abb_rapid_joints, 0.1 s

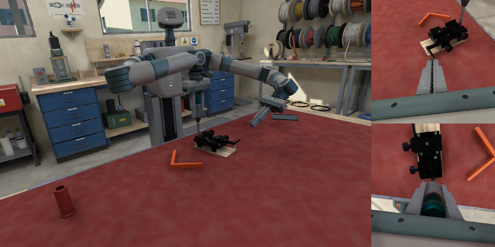R joints 89 35 -81 127 -85 98 -88, 461 -123 163, -1 0 -100, 0 -100 0, 34. L joints 68 42 -74 87 -56 63 -66, 623 84 101, -14 -81 -57, -99 13 5, 3. Torso joints 626. Base. Camera 1245 -705 481, -79 51 -35, 57 82 -7
T_ROB_R: MoveAbsJ [88.7,34.8,-80.8,126.8,-85.4,97.5,-87.6], vmax, fine, tool0;
T_ROB_R: g_MoveTo 33.6;
T_ROB_L: MoveAbsJ [67.9,41.7,-74.3,87.2,-55.9,62.6,-65.9], vmax, fine, tool0;
T_ROB_L: g_MoveTo 2.6;
Set_torso [626.1];
Set_base [0.0,0.0,0.0];

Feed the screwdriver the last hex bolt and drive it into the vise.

T_ROB_R: MoveAbsJ [88.3,34.9,-81.1,127.1,-86.1,97.2,-87.6], vmax, fine, tool0;
T_ROB_R: g_MoveTo 0.0;
T_ROB_L: MoveAbsJ [67.2,41.0,-73.3,86.9,-55.8,62.6,-69.7], vmax, fine, tool0;
T_ROB_L: g_MoveTo 0.4;
